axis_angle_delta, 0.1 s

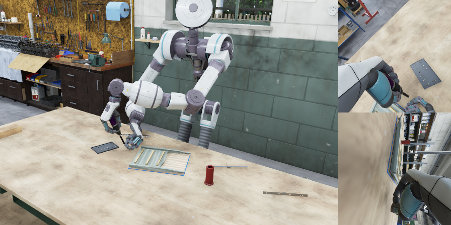R 666 -86 784, 82 -13 -55, 21 97 10, 0, tips 24 50 133, 28 67 134, 9 54 85. L 746 -102 940, -43 11 -90, -88 19 44, 23, tips 22 -30 152, 34 -74 154, 9 -75 155. Base. Camera 1916 1054 1608, -78 -53 -33, -57 82 3

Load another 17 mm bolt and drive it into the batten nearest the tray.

right position: -1.1 -0.2 1.1; rotation: -0.44 0.25 0.86 5.7; gripper: 0.0; thumb: 0.0 -0.6 0.0; index: -0.1 0.6 0.1; middle: -0.1 0.0 0.7
left position: -0.3 1.6 2.1; rotation: -0.20 -0.98 -0.01 2.4; gripper: 0.8; thumb: 0.3 -3.6 -1.3; index: -0.4 1.5 -0.6; middle: -0.2 2.0 -1.0
base: 0.0 0.0 0.0
